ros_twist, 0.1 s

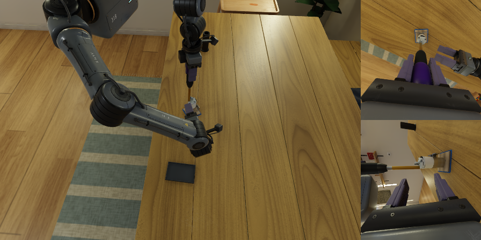R 437 -171 110, -46 83 -31, 38 -13 -92, 60. L 405 -94 248, 0 0 -100, 57 -82 0, 35. Base. Camera 617 -759 918, -21 54 -81, 93 36 0

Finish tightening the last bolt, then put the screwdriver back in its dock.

right_twist: {linear: {x: 0.000, y: 0.000, z: 0.000}, angular: {x: 0.00, y: 0.00, z: 0.00}}
right_gripper: {position: 0.060}
left_twist: {linear: {x: -0.001, y: 0.000, z: -0.033}, angular: {x: 0.00, y: 0.00, z: 0.00}}
left_gripper: {position: 0.025}
cmd_vel: {linear: {x: 0.000, y: 0.000}, angular: {z: 0.00}}
